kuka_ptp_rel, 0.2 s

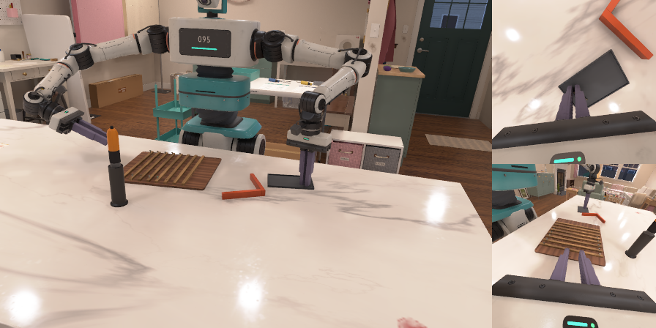R joints 70 54 -95 63 -27 83 -114, 450 -231 97, -22 87 -44, 97 24 0, 25. L joints 49 82 -69 107 -101 75 13, 356 439 15, -4 1 -100, -23 -97 0, 6. Torso joints 340. Base. Camera 1454 561 495, -89 -26 -37, -30 95 4

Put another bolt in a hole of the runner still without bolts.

R: PTP_REL {A1 -0.01, A2 0.08, A3 0.01, A4 0.07, A5 0.01, A6 -0.01, A7 -0.04}
L: PTP_REL {A1 1.12, A2 1.11, A3 1.20, A4 2.01, A5 0.72, A6 1.70, A7 0.28}
L: GRIP(0.4)
